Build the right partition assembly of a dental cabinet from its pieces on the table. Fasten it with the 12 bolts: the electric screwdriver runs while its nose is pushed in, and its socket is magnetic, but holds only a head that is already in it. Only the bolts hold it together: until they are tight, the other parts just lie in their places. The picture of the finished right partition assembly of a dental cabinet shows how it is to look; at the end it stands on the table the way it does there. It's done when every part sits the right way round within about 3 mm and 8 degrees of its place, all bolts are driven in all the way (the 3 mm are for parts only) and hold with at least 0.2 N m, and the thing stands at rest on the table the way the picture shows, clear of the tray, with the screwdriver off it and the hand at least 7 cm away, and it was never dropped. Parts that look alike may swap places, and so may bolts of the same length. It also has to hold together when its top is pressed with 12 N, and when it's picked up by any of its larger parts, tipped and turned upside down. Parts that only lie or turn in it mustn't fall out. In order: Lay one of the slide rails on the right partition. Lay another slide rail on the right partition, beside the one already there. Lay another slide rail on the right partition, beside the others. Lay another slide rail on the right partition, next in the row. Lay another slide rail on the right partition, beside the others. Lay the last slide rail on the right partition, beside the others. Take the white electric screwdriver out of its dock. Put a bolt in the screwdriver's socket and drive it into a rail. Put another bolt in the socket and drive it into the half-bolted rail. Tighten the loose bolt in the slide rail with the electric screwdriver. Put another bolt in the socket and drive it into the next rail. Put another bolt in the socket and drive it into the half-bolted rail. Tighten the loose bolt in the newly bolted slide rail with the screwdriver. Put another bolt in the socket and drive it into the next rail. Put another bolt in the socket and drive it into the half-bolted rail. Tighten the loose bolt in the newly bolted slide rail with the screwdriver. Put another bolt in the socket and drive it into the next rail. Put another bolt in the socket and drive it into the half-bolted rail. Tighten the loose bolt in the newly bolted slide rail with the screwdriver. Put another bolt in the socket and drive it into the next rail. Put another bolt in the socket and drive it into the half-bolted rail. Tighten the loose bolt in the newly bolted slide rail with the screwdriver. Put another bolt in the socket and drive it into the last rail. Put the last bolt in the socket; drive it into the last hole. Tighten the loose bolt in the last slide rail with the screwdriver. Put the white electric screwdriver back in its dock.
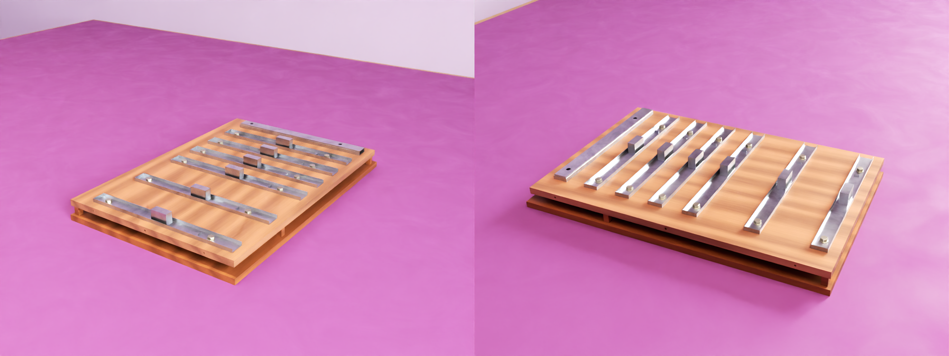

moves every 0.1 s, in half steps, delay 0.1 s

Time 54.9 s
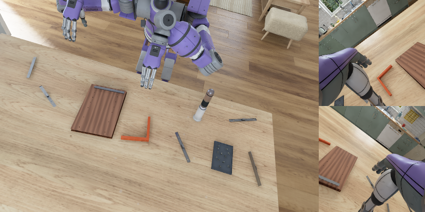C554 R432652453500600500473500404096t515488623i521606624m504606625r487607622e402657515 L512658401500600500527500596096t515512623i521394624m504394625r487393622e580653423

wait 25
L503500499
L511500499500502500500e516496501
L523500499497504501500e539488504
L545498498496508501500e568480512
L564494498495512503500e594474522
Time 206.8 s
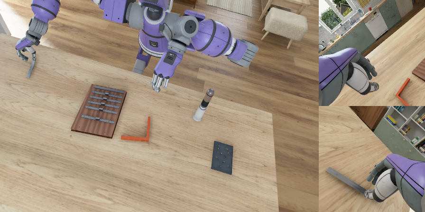C554 R351717469500600500401500488022t515528625i524565626m506565626r490540566e402628530 L527645376494599489544512589015t515468625i524438626m507438625r490460566e609629417

L598510490497514501500
L596520490497514501500
L591532492497512501500
L580536495497510501500e557534563
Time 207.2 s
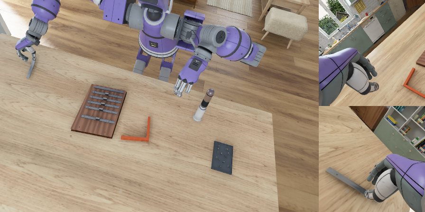C554 R351716469500600500401500488022t515528625i524565626m506565626r490540566e402628530 L547649374492599488552515584015t515468625i524438626m507438625r490460566e625639429

L569534495497508501500
L552526496497506501500
L532516498497504501500
L515504499
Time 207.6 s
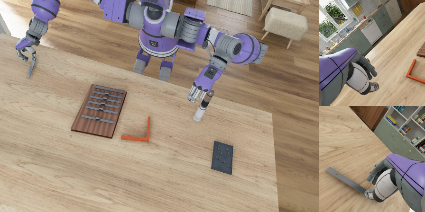C554 R351717469500600500401500488022t515528625i524565626m506565626r490540566e402628530 L559655373490598486556518581015t515468625i524438626m507438625r490460566e632644439

L506502500
hold
hold
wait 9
R501502496
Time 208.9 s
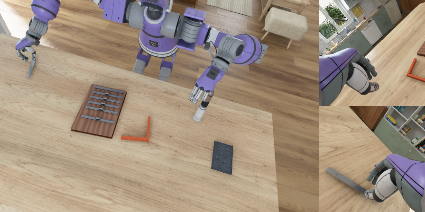C554 R351716469500600500401500488022t515528625i524565626m506565626r490540566e402628530 L560655373490598486556517581015t515468625i524438626m507438625r490460566e633644440

R504506489
R504512482500502500500
R506516477
R507516473
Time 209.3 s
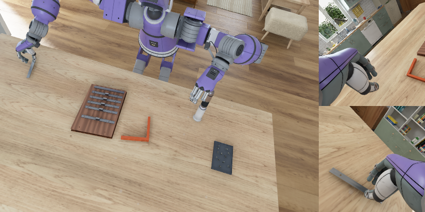C554 R352719465500600500401500489022t515528625i524565626m506565626r490540566e400631528 L560655373490598486556517581015t515468625i524438626m507438625r490460566e633644440

R506514475
R504514480
R503518491
R501518498
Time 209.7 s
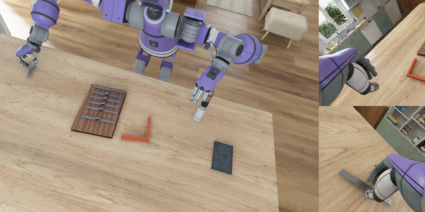C554 R353722461500600500401500489022t515528625i524565626m506565626r490540566e398635526 L560655373490598486556517581015t515468625i524438626m507438625r490460566e633644440

R500514500
R498508499
R496504501
R494500500
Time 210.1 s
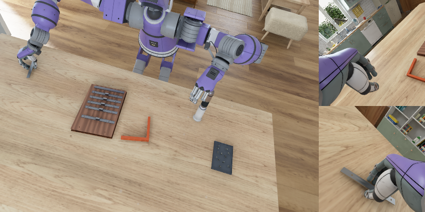C554 R353724461500600500401500489022t515528625i524565626m506565626r490540566e398636525 L560655373490598486556517581015t515468625i524438626m507438625r490460566e633644440

R494498500
R494496498
R494494498
R492492499
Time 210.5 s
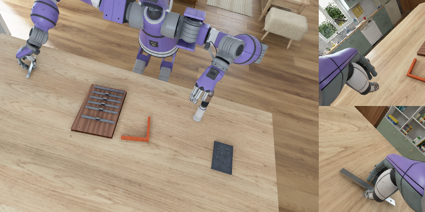C554 R352724461500600500401500489022t515528625i524565626m506565626r490540566e397637525 L560655373490598486556517581015t515468625i524438626m507438625r490460566e633644440

R491492501
R492494504
R494498511
R496502520500502500500
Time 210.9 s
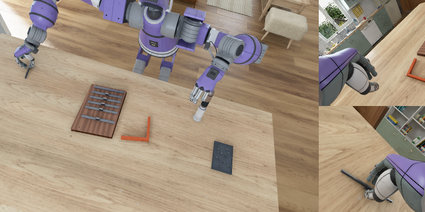C554 R350722462500600500401500489022t515528625i524565626m506565626r490540566e398636526 L560655373490598486556517581015t515468625i524438626m507438625r490460566e633644440

R493504521
R492504518
R490502511
R488500504
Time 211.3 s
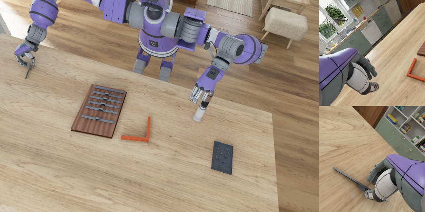C554 R348723466500600500401500490022t515528625i524565626m506565626r490540566e398634527 L560655373490598486556517581015t515468625i524438626m507438625r490460566e633644440

R487500500
R488500498
R488500498
R488500498
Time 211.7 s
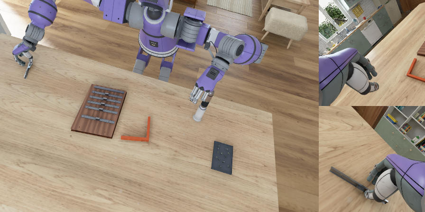C554 R346723466500600500401500490022t515528625i524565626m506565626r490540566e398635526 L560655373490598486556517581015t515468625i524438626m507438625r490460566e633644440

R488500498
R490496499
R494492500
R498486499e504500508
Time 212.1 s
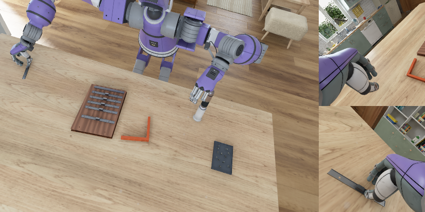C554 R344722465500600500401500490022t515528625i524565626m506565626r490540566e398635526 L560655373490598486556517581015t515468625i524438626m507438625r490460566e633644440

R504478499
R510476501
R509478503
R508486503
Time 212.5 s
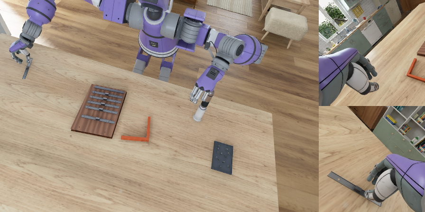C554 R345718465500600500401500490022t515528625i524565626m506565626r490540566e399633528 L560655373490598486556518581015t515468625i524438626m507438625r490460566e633645440

R504492501
hold
hold
hold
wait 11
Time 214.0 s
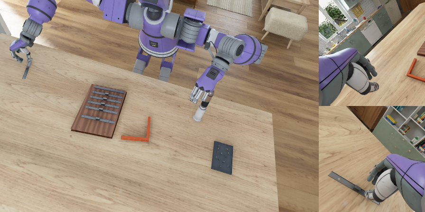C554 R346717466500600500401500490022t515528625i524565626m506565626r490540566e400632528 L560655373490598486556517581015t515468625i524438626m507438625r490460566e633645440

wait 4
R501502498
R502504494
R503508492
R503508492
R503508492
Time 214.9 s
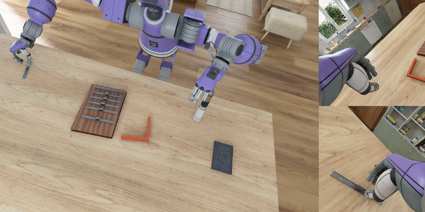C554 R346718464500600500401500490022t515528625i524565626m506565626r490540566e399634527 L560655373490598486556517581015t515468625i524438626m507438625r490460566e633645440

R502508494
R502510494
R502508494
R502508494
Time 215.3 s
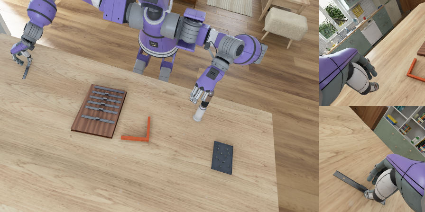C554 R346720463500600500401500490022t515528625i524565626m506565626r490540566e398635526 L560655373490598486556517581015t515468625i524438626m507438625r490460566e633645440

R504508495
R504510493
R503510492
R503508492
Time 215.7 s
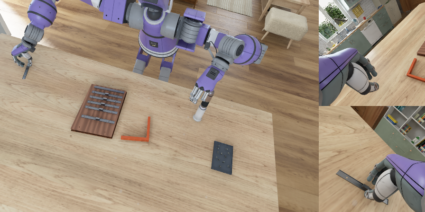C554 R347722461500600500401500490022t515528625i524565626m506565626r490540566e398637525 L560655373490598486556517581015t515468625i524438626m507438625r490460566e633645440

R503508492
R502508494
R501506496
R503506499
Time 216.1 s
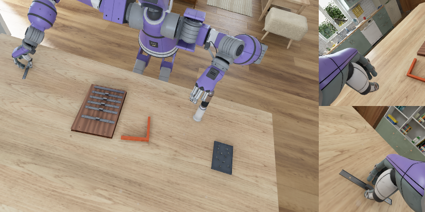C554 R348723460500600500401500490022t515528625i524565626m506565626r490540566e397639525 L560655373490598486556517581015t515468625i524438626m507438625r490460566e633645440

R502506501
R499508502
R500506500
R500506500
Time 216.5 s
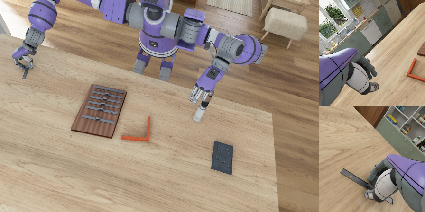C554 R348724460500600500401500490022t515528625i524565626m506565626r490540566e397639524 L560655373490598486556518581015t515468625i524438626m507438625r490460566e633645440

R500500500
hold
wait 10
R500498500t500503500i500497500m500498500
Rt500507500i500494500m500494500
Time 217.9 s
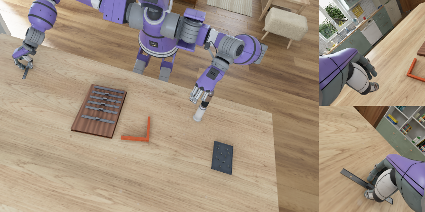C554 R348724460500600500401500490020t515529625i524564626m506564626r490540566e397639524 L560655373490598486556517581015t515468625i524438626m507438625r490460566e633645440

hold
Rt500506500i500494500m500494500
Rt500505500i500494500m500494500
Rt500505500i500494500m500494500
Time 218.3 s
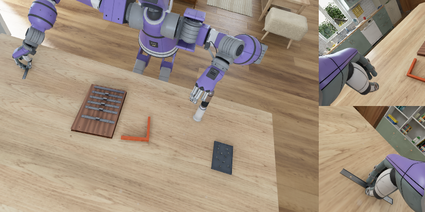C554 R348724460500600500401500490007t515536625i524558626m506558626r490540566e397639524 L560655373490598486556517581015t515468625i524438626m507438625r490460566e633645440

Ri500493499m500500499
Rt500505498i499497498m500497498
Ri499498499r500501498
Ri499499499
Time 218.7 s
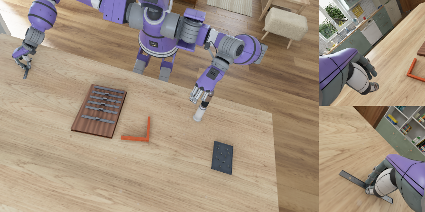C554 R348724460500600500401500490005t515536625i524556626m507556625r490540565e397639524 L560655373490598486556517581015t515468625i524438626m507438625r490460566e633645440

Rr500500497
Rt501504499m499498499r500500498
Rr500500498
hold
hold
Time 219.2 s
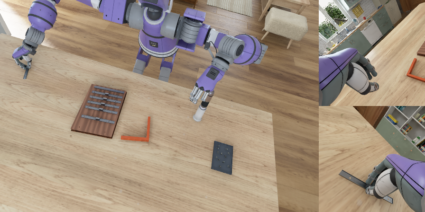C554 R348724460500600500401500490005t515536625i524556626m506557625r490541562e397639524 L560655373490598486556517581015t515468625i524438626m507438625r490460566e633645440

hold
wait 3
R500498500m500498500
R500494500
R500488500
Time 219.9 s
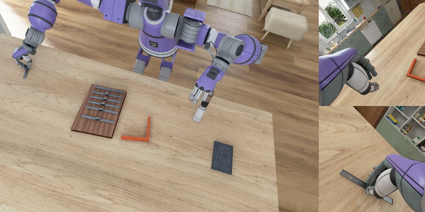C554 R348724460500600500401500490005t515536625i524556626m506556626r490541562e397639525 L560655373490598486556517581015t515468625i524438626m507438625r490460566e633645440

R501480498
R509474492500496500500
R520470483500492500500
R538466468500488500500
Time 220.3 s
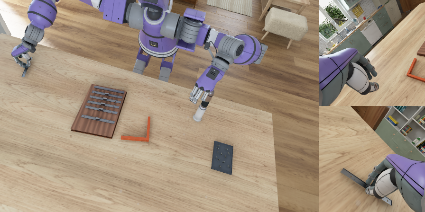C554 R350719459500600500401500487005t515536625i524556626m506556626r490541562e398636526 L560655373490598486556517581015t515468625i524438626m507438625r490460566e633645440

R553464454500482500500
R564468445500478500500
R574474440500474500500
R578482435500472500500
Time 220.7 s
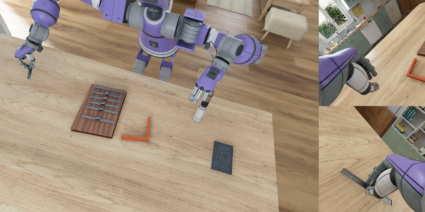C554 R363712448500600500404500472005t515536625i524556626m506556626r490541562e398636525 L560655373490598486556517581015t515468625i524438626m507438625r490460566e633645440

R579490433501472498500
R578496431501472498500
R574498430498472499500
R574500430498474499500
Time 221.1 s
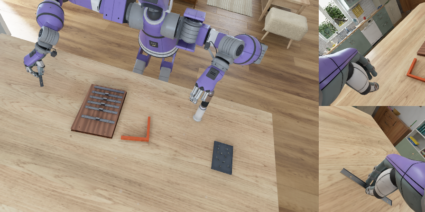C554 R380710433500600500412500452005t515536625i524556626m506556626r490541562e395646519 L560655373490598486556517581015t515468625i524438626m507438625r490460566e633645440

R579498427500472500500
R581500428500472500500
R579502431500472500500
R579500431500472500500e506566430
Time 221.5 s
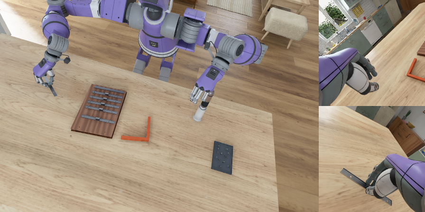C554 R397710418500600500424500435005t515536625i524556626m506556626r490541562e394663507 L560655373490598486556517581015t515468625i524438626m507438625r490460566e633645440

R579498431500472500500
R577498433498472499500
R578500431498472499500
R576500430500474500500
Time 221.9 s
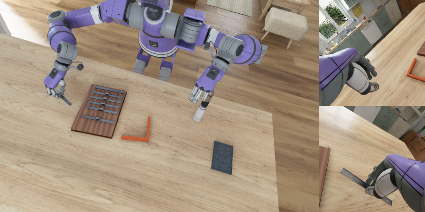C554 R414710403500600500439500421005t515536625i524556626m506556626r490541562e397675490 L560655373490598486556517581015t515468625i524438626m507438625r490460566e633644440

R576498428500472500500i499497499e529530419
R578498431498472499500
R579498433498472499500
R581502432500472500500
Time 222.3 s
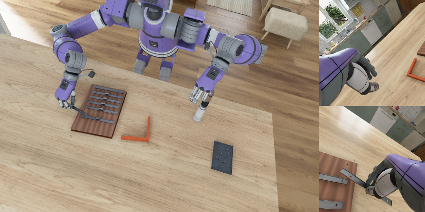C554 R431709388500600500457500410005t515536625i523556626m506556626r490541562e404681473 L560655373490598486556517581015t515468625i524438626m507438625r490460566e633644440

R577504433500472500500i500498499
R574506434498474499500
R573506438498474499500e541502440
R561508450498478499500t500504499
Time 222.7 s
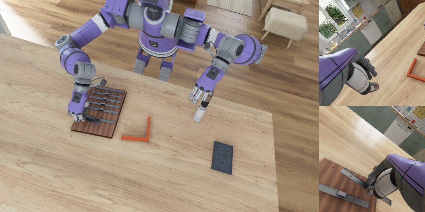C554 R447711374500600500476500403005t515536625i524556625m506556626r490541562e414683459 L560655373490598486556517581015t515468625i524438626m507438625r490460566e633645440

R549512461498484499500
R529516476498490499500
R515516488
R505514497
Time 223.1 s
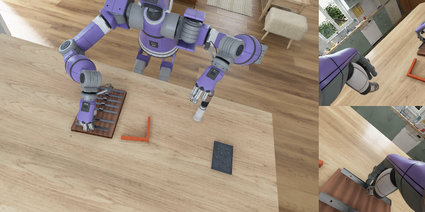C554 R454713368500600500484500401005t515536625i524556625m506556626r490541562e418684454 L560655373490598486556517581015t515468625i524438626m507438625r490460566e633645440

R503510499
hold
hold
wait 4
R500500500502500501500
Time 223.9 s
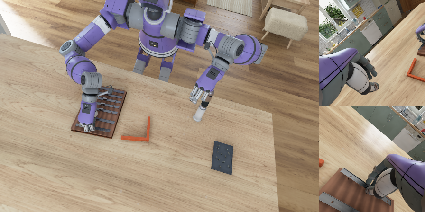C554 R455715367500600499484499401005t515536625i524556625m506556626r490541562e419685454 L560655373490598486556517581015t515468625i524438626m507438625r490460566e633645440

hold
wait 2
Rm500498499
hold
hold
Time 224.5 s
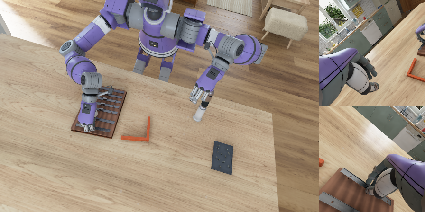C554 R455715367500600500484500401005t515536625i524556625m506556626r490541562e419685454 L560655373490598486556517581015t515468625i524438626m507438625r490460566e633645440

hold
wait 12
R500504500500498500500
R501508498
R501510498498496499500
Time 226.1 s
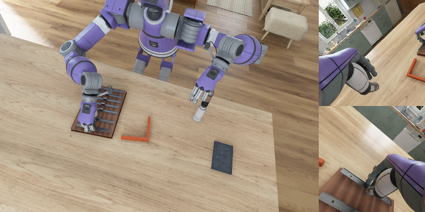C554 R455716367500600500485500401005t515536625i524556625m506556626r490541562e419685454 L560655373490598486556517581015t515468625i524438626m507438625r490460566e633645440

R501508496
R501508496500496500500
R501510496
hold
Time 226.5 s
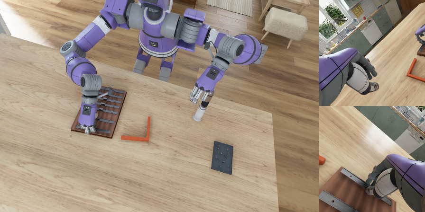C554 R455718367500600500487500401005t515536625i524556625m506556626r490541562e419686454 L560655373490598486556517581015t515468625i524438626m507438625r490460566e633645440

R500504500
R500502500
R500504500
R500504500
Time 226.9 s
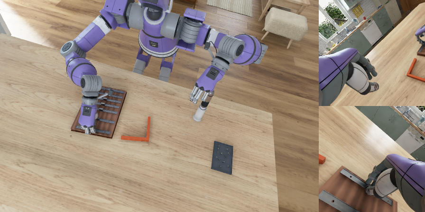C554 R455718367500600500487500401005t515536625i524556625m506556626r490541562e419686454 L560655373490598486556517581015t515468625i524438626m507438625r490460566e633645440

R500504500
R500500500
Rt501505499
hold
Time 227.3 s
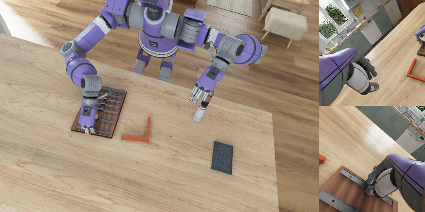C554 R455718367500600500487500401003t515538624i524555625m506555625r490541562e419686454 L560655373490598486556517581015t515468625i524438626m507438625r490460566e633645440

Rt500503499i500498500m500498499
hold
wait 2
Rt500502500i500499500m500499500
R502500501t500501500i499500500m500499500
